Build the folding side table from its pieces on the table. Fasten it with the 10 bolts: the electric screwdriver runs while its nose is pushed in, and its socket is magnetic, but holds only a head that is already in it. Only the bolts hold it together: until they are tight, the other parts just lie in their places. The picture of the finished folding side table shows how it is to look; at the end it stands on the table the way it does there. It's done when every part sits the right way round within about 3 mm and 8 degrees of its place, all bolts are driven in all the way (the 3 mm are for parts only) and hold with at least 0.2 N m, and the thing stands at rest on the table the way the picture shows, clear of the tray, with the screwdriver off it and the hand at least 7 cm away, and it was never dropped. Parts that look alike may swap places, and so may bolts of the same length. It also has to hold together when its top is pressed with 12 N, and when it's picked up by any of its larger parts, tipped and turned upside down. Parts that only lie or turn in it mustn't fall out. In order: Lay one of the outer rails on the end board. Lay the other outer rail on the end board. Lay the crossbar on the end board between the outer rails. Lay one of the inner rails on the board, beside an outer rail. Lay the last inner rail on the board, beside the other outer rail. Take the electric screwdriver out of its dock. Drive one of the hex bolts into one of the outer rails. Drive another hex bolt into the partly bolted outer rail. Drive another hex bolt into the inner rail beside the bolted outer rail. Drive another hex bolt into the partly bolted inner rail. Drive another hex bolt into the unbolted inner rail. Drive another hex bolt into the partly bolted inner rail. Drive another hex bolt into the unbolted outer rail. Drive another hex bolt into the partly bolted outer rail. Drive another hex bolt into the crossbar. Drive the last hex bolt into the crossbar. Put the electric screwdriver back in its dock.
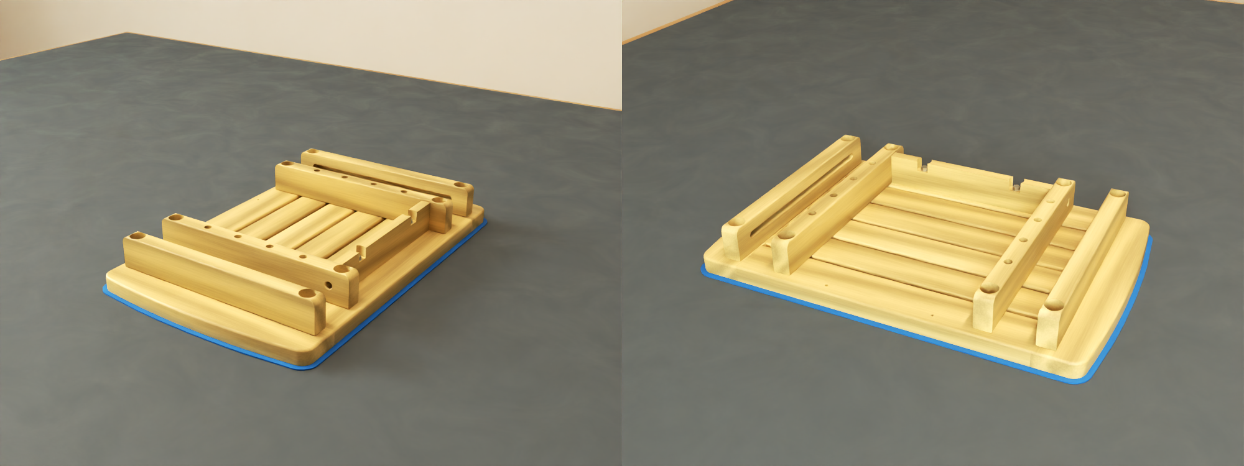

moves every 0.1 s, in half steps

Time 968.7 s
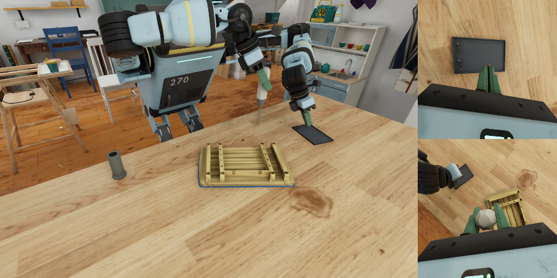C533 R549558419551586497493500400030e445520406 L601611449545589490508485402002e599539524

R582462501 L477484469496514469500
R583460499 L474484470496514466500
R585460498 L474484470496516466500
R579470498 L474484470498516468500
R564488500 L474484470496514469500
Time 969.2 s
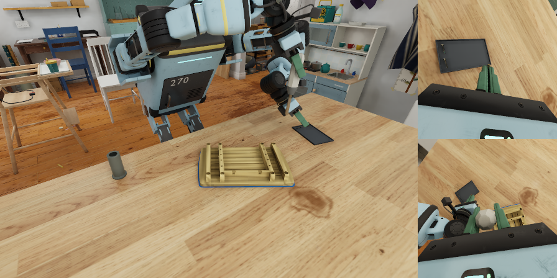C533 R571549419551586497493501400030e469519421 L594606440568570479489482402002e593535511

R544506500 L472484468496514469500
R520520497 L471482467498516468500
R503522497e496504493 L471480467498516468500
R497516497 L471482467496514469500
R497508500 L471484467495514468500
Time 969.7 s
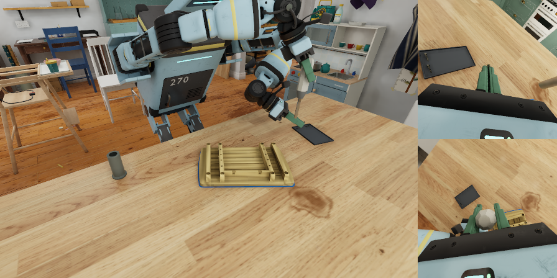C533 R577553419551586496493500400030e474522424 L586601431582546467470486406002e584534498

L469484468496516466500
R500500500 L469482468498516468500
L469480468498514468500
L468482470496514469500
L470484474497512475500
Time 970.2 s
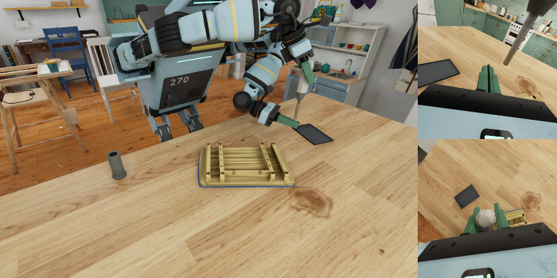C533 R577554419551586496493500400030e474522424 L577596422587518453453495412002e573535487

L477486478498510479500
L485490483500508486500
L491496492500504492500
L497498497
hold
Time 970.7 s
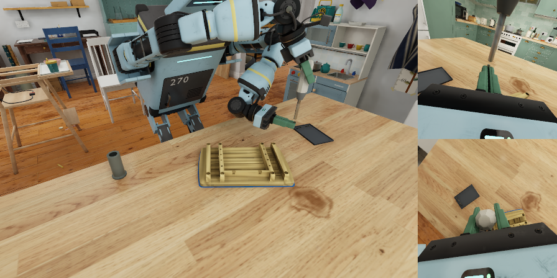C533 R577554419551586496493500400030e474522424 L574594418585507448448500414002e568535483

hold
hold
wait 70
R501502499
R501504499
R501506499
